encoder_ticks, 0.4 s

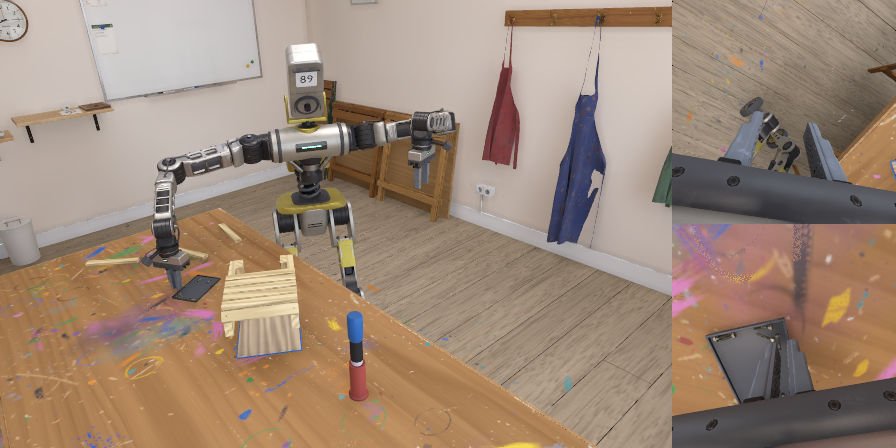R joints 71 78 -91 79 -90 70 -148, 400 -523 37, 0 0 -100, -51 -86 0, 10. L joints 115 71 -97 110 -76 103 -96, 379 332 283, 0 0 -100, 69 -72 0, 46. Torso joints 379. Base. Camera 1863 -213 868, -90 15 -42, 19 98 -6
2854,2930,1012,2943,1021,2841,361,10,3359,2858,949,3304,1185,3224,959,46,379,0,0,2048

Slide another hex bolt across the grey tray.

2844,2976,1011,3027,1007,2832,402,10,3359,2858,949,3304,1184,3224,959,46,379,0,0,2048
